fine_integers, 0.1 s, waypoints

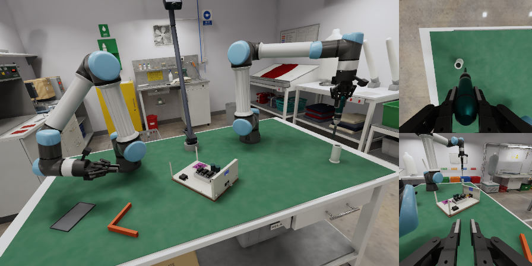R 361 -442 929, 17 97 -19, 99 -17 0, 17. L 499 641 1092, 3 -2 -100, -2 -100 2, 30. Camera 1167 -251 1360, -89 24 -38, 29 95 -8
36088,-44191,92852,-14857,-12450,-12268,1699,49923,64142,109166,31250,-346,412,2970

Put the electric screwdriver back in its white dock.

36104,-44149,92852,-14854,-12574,-12324,1647,50234,65978,108620,31328,-548,458,1992
